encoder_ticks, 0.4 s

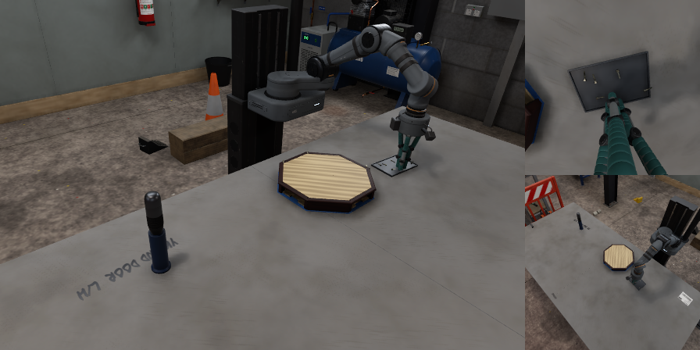R joints -56 61 49 76 -18 66 134, 594 92 20, -1 0 -100, -40 91 0, 8. Torso joints 637. Base. Camera 1182 -1118 715, -63 58 -52, 66 75 4
1407,2745,2600,2911,1844,2794,3568,8,637,0,0,2048

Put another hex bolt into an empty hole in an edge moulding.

1411,2740,2599,2906,1843,2797,3567,8,637,0,0,2048
